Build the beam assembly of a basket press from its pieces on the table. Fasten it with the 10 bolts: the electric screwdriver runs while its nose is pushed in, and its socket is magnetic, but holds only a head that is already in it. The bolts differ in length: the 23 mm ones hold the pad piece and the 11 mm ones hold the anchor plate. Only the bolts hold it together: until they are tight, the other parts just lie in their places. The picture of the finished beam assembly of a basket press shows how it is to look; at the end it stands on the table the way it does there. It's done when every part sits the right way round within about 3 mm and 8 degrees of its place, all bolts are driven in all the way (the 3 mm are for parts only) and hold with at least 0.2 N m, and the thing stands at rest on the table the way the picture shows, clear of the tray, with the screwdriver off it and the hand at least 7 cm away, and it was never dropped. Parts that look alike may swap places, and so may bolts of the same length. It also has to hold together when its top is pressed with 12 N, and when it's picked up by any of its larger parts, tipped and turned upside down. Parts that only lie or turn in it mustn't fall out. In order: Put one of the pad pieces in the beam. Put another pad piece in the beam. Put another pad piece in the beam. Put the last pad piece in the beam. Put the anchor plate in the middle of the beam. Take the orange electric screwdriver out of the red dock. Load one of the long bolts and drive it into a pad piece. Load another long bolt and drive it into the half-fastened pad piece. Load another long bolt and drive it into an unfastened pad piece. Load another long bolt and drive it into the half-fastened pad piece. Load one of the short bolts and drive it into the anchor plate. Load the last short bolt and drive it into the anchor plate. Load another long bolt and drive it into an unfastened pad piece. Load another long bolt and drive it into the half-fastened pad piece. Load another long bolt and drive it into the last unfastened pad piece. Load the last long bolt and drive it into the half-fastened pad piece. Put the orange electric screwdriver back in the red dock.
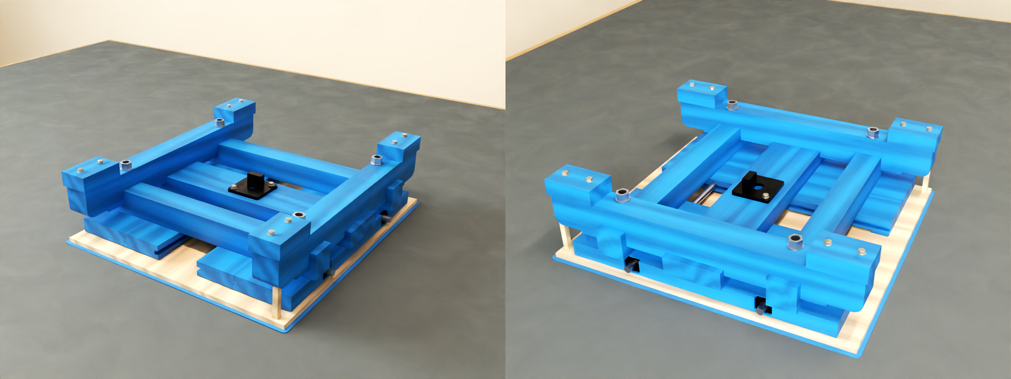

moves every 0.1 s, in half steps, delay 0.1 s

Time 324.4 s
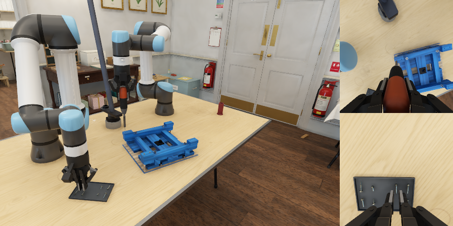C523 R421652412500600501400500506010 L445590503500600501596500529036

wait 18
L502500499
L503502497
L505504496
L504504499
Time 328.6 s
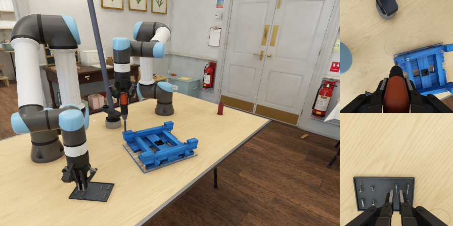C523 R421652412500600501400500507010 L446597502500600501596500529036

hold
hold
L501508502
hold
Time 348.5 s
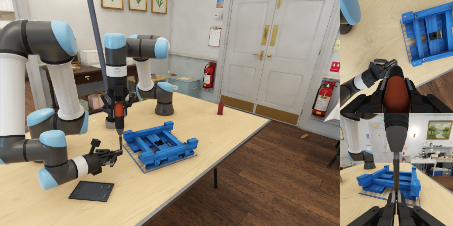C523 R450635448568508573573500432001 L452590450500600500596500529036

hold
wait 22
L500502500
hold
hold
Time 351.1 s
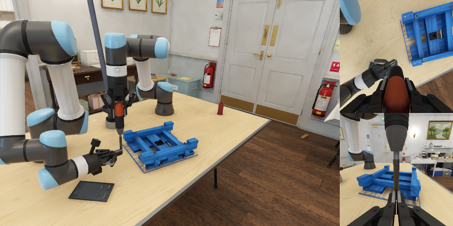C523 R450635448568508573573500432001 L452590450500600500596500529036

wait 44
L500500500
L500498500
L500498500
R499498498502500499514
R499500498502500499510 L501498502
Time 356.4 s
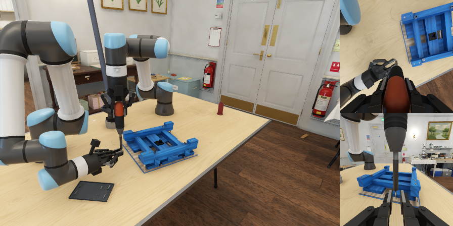C523 R450635448568507573573500432016 L452590450500600500596500529036

hold
R497500499 L502494499
R494500494498500501500 L502492499
R487500488492498503500 L500484500
R480498479485494505500 L499474503
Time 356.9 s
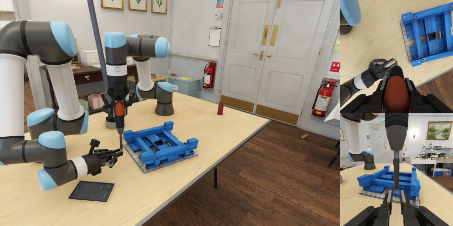C523 R449635447568509573574500432016 L452589450500600500596500529036

R477500470474488509500 L500458511
R477504466461484516494 L501448521
R478506461452480521500 L501444540
R480510461447478523500 L500448559
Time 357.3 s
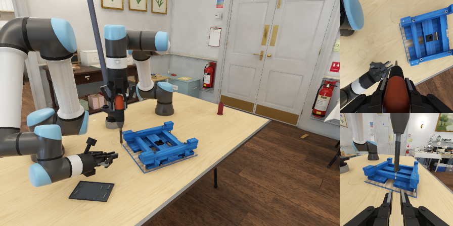C523 R444636440559531575580492440009 L452581453500600500596500529036

R483514459442476523500 L500460578
R485514457440476523500 L500472591
R487516456441476525500 L501484599
R487518458443476524500 L500494597
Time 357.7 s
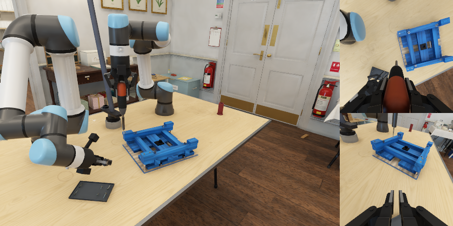C523 R440639431538568563591485461010 L452573471500600500596500529036

R488520460442476523500 L501504599
R490524461440476523500 L499512600
R492528465442478523500 L500522589
R493530468444480522500 L499532581
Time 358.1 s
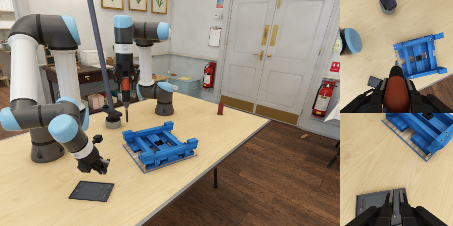C523 R437644422516593533598489484010 L452576493500600500596500529036

R496532478454482519500 L500538566
R497532486463486515500 L500542549
R497526492475490509500 L500540530
R499518498487494505500 L498532513
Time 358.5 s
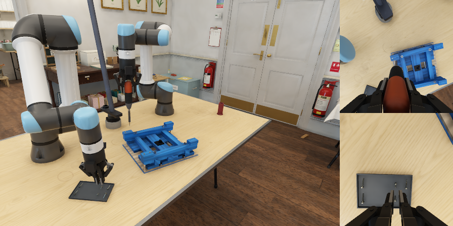C523 R436650417502600505600498498010 L452585505500600500596500529036

R500510500 L499520504
L501514502
hold
hold
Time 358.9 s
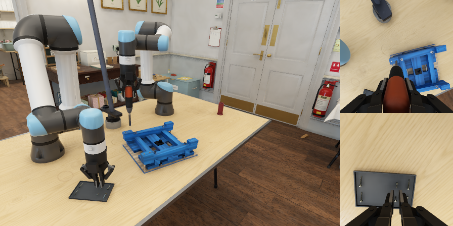C523 R436652417500600501600500499010 L452590507500600500596500529036

hold
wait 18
L501500497
L501504496
L501504497
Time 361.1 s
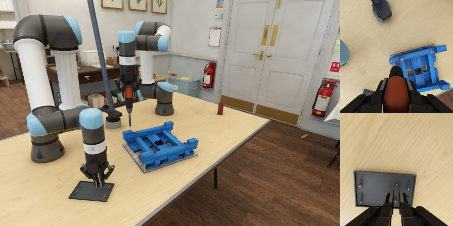C523 R436652417500600501600500499010 L452590506500600500596500529036

L502502499
L502506499
L500510500
L498514501
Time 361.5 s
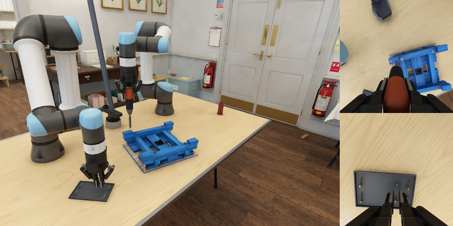C523 R436652417500600501600500499010 L452592506500600500596500529036

L500514500499500498500
L500514500
L500512500
L500514500
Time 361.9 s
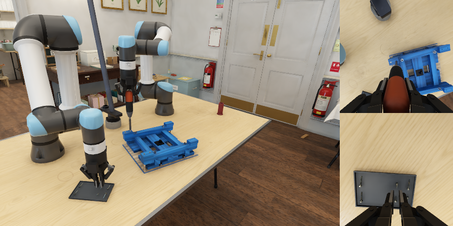C523 R436652417500600501600500499010 L452596506500600500596500529036

L502512499
L504510499
hold
L501508502
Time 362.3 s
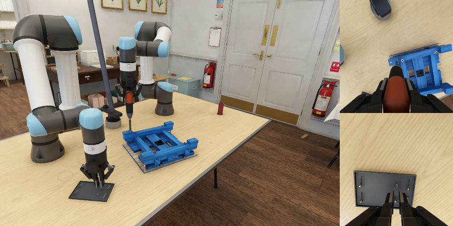C523 R436652417500600501600500499010 L452597506500600501596500529036

L501508504
L499508504
L497510503
L497510499
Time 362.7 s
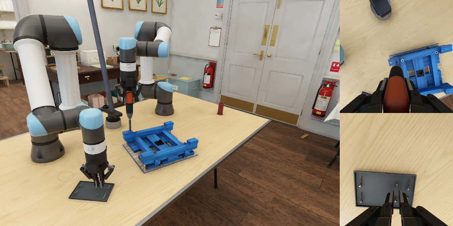C523 R436652417500600501600500499010 L452597506500600500596500529036

hold
L501510497
L501510497
L502510499
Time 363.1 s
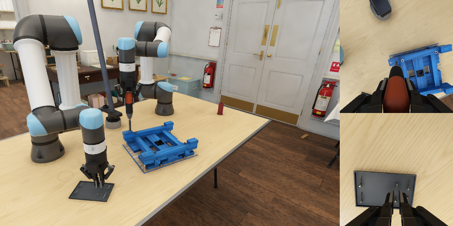C523 R436652417500600501600500499010 L452597506500600501596499529036

L503510501
hold
hold
hold
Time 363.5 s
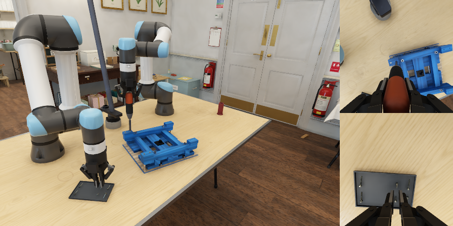C523 R436652417500600501600500499010 L452597506500600501596500529036

hold
hold
hold
L500510500
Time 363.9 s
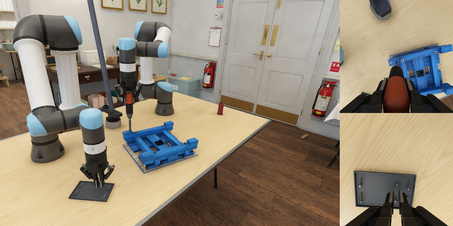C523 R436652417500600501600500499010 L452597506500600501596500529036

hold
hold
hold
L503510501
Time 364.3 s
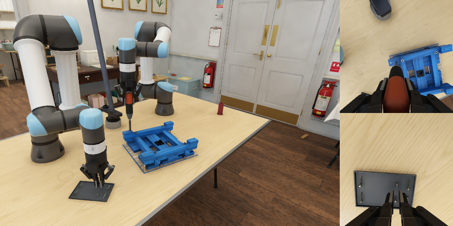C523 R436652417500600501600500499010 L452598506500600501596500529036

hold
L500510500
L500510500
hold
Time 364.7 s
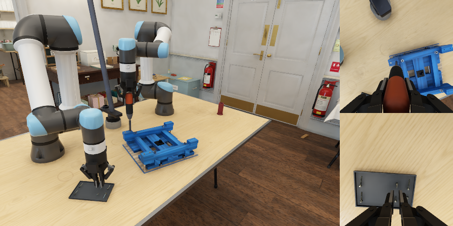C523 R436652417500600501600500499010 L452598506500600501596500529036

hold
hold
L501510502
hold
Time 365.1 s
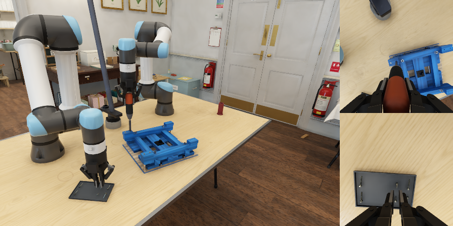C523 R436652417500600501600500499010 L452598506500600501596500529036

hold
L502510499
hold
hold
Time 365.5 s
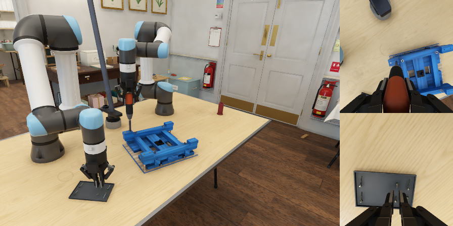C523 R436652417500600501600500499010 L452598506500600501596500529036

hold
L501510502
hold
L500510500
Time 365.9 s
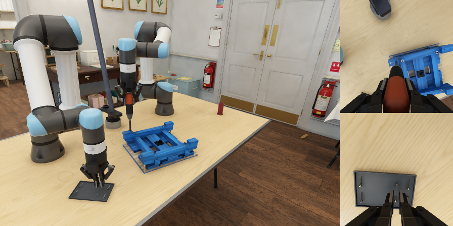C523 R436652417500600501600500499010 L452598506500600500596500529036

hold
hold
L501510502
hold
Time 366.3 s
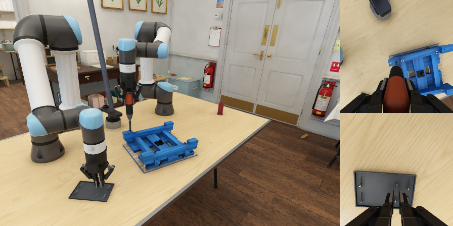C523 R436652417500600501600500499010 L452598506500600501596500529036

hold
L502510499
hold
hold
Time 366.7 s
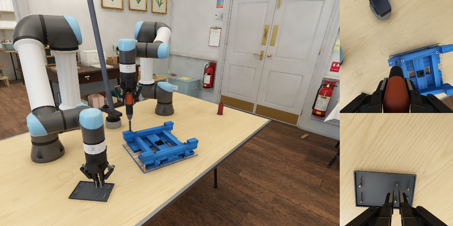C523 R436652417500600501600500499010 L452598506500600501596500529036

L501510502
hold
hold
hold
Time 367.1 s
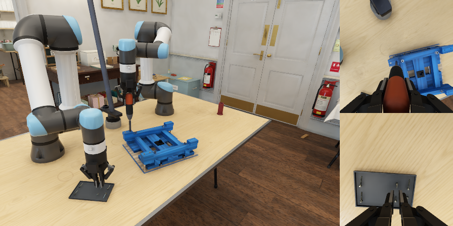C523 R436652417500600501600500499010 L452598506500600500596500530036

hold
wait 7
R501504502
R501512502
R501516502
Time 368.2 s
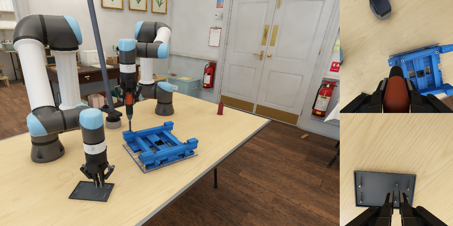C523 R436653417500600501600500499010 L452598506500600500596500529036

R501518502
R501516502
R500512500500502500500
R502506499
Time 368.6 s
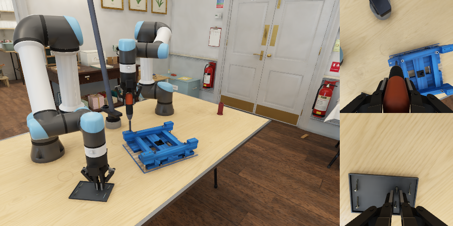C523 R436656418500600501600500499010 L452598506500600500596500529036

hold
R500500500
R500500500500500500503
hold
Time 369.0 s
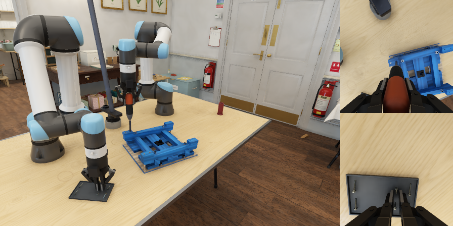C523 R437657418500600501600500499010 L452598506500600500596500529036

R500500500500500500497
hold
hold
hold
